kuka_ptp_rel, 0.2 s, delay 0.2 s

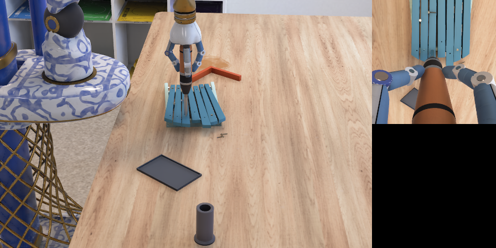R joints 24 11 20 127 -1 43 19, 406 -18 188, 2 5 -100, 92 -39 0, 29, tips 0 -24 144, 18 12 145, -18 13 145. Torso joints 523. Base. Camera 531 -1639 903, -7 87 -48, 100 8 0

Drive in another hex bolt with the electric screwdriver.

GRIP(14.0)
